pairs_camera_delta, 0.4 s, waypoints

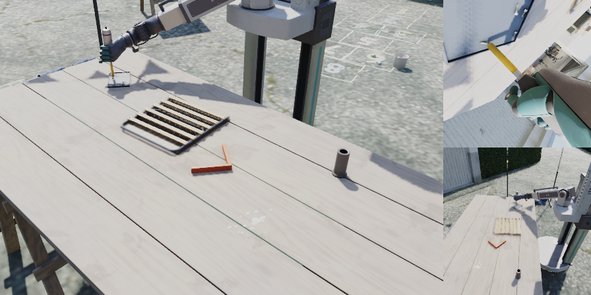R -548 -402 1901, -99 11 6, 5 79 -61, 0, tips 36 65 102, 19 31 73, 6 29 74, -8 26 69, -21 27 69. Base. Camera 853, 1 -83 -56

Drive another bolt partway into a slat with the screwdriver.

position x=-1 y=+3 z=+5 rotation rx=+0.1 ry=+3.2 rz=+1.6 thumb thumb_x=-2 thumb_y=+2 thumb_z=-1 index index_x=+1 index_y=+0 index_z=-10 middle middle_x=-1 middle_y=-1 middle_z=-1 ring ring_x=+0 ring_y=+3 ring_z=-16 little little_x=+4 little_y=+0 little_z=-18
